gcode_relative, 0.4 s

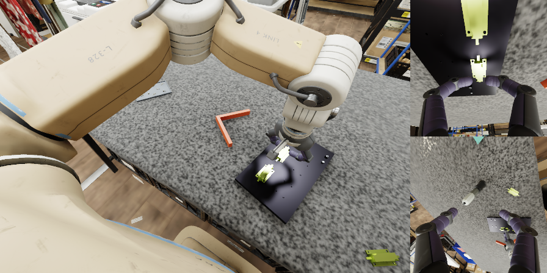R 393 -371 311, 34 1 -94, -82 50 -29, 80, tips 0 -49 146, 0 48 146. L 466 -5 41, 32 -8 -94, 25 97 0, 21, tips 0 19 130, 0 -18 130. Base. Head 33 51. Camera 102 39 459, 53 34 -78, 54 -84 0

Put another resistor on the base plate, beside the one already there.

T1 G91 G1 X0.0 Y0.0 Z0.0 A0.0 B0.0 C0.0 S80.5
T2 G91 G1 X-0.4 Y-0.6 Z6.2 A0.0 B0.0 C0.0 S20.8
